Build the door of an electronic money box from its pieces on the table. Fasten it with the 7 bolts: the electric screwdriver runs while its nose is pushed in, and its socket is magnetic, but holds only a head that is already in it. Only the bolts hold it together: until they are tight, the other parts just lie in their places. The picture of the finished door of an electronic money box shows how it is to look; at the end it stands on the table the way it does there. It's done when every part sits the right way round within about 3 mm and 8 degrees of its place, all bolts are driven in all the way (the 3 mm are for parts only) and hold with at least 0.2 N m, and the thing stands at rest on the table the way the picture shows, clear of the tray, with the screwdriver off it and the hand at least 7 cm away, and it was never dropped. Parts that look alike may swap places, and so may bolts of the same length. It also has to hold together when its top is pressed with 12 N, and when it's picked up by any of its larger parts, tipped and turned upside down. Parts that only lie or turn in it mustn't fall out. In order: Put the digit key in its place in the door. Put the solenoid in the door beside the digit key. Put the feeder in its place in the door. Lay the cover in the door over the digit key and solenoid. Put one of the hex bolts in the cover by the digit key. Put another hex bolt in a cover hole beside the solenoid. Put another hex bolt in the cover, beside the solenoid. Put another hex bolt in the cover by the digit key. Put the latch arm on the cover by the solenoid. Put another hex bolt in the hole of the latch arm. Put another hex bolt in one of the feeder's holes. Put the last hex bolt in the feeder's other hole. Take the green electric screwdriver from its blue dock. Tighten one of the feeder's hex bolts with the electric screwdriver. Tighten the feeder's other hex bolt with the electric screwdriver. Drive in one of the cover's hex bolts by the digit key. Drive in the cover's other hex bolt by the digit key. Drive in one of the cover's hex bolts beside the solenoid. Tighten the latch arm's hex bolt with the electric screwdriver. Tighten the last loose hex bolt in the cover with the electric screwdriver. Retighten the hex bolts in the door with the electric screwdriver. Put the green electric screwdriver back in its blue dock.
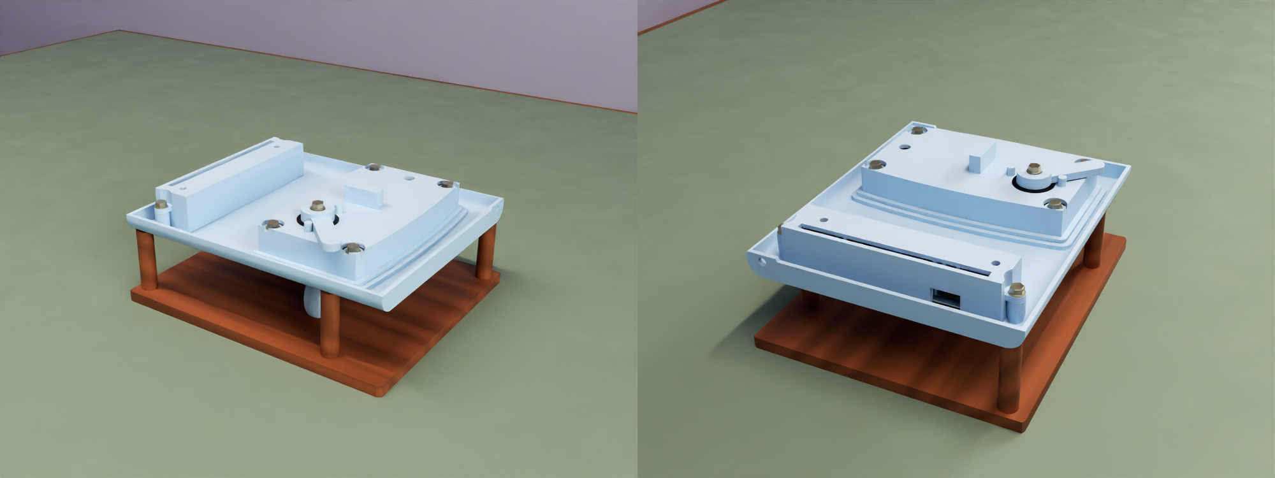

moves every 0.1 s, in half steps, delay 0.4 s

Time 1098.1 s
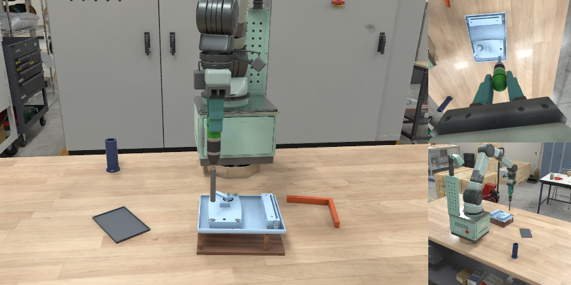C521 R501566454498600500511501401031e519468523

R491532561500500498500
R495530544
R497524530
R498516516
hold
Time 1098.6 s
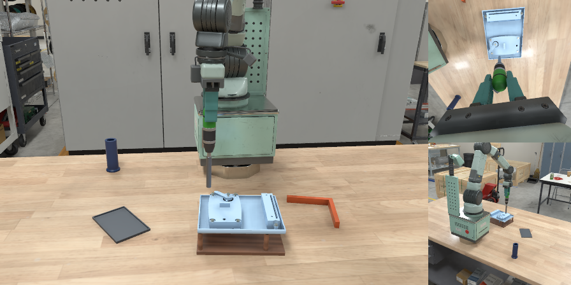C521 R499568473498600500511500401031e516461537

R500502502
hold
hold
hold
hold
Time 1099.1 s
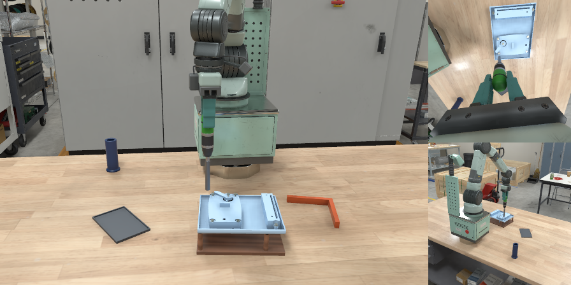C521 R498573480499600500511500401031e515460538

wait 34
R502498500
R506496501
R512496501
R516498502
R514500504
R508500503
R504498500
hold
hold
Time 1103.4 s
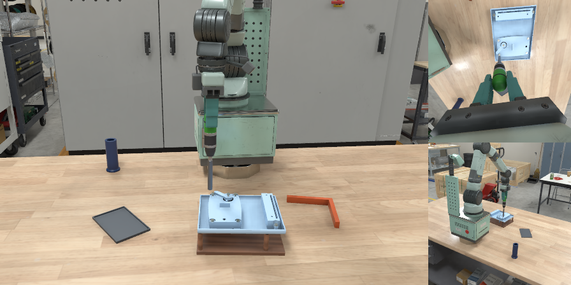C521 R500573481499600500511500401031e516460539

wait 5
R500500500
R502504498
R502506498
R500506500
R500506500
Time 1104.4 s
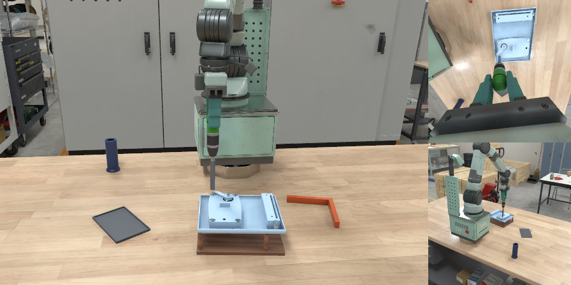C521 R501573481499600500511500401031e516460540

R500506500
R500506500
R500506500
R500506500
R500506500
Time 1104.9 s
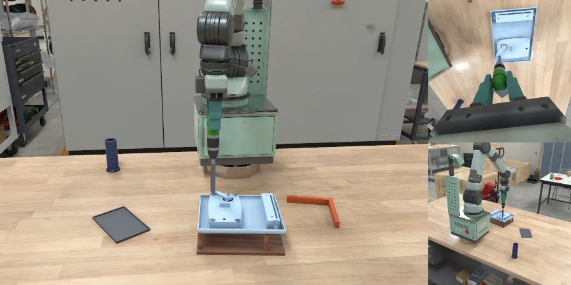C521 R501575481499600500511500401031e516460538

hold
hold
R500504502
hold
hold
